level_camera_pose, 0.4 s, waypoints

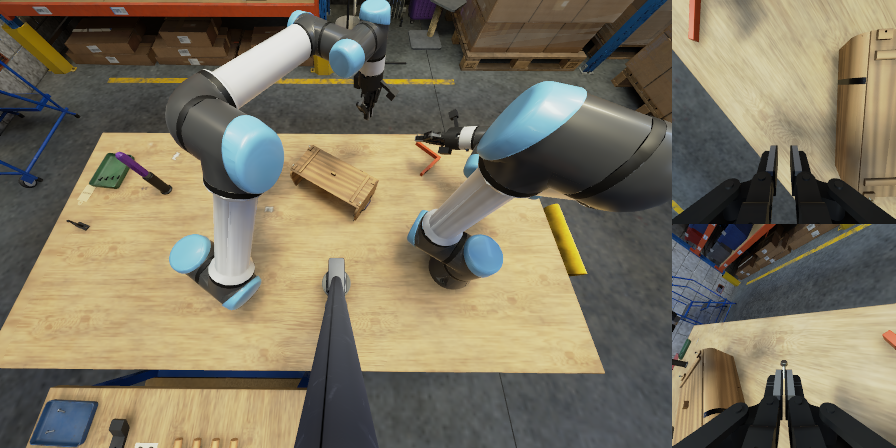R 335 684 637, -68 54 49, 71 65 28, 2. L 116 594 677, 7 100 -4, -58 1 -81, 12. Camera 839, 0 93 38, 100 0 0
R584671409432554549571565528002 L529648419507600496442501419012

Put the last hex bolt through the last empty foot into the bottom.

R565668411425538554566544561000 L530651418507600496442501419012
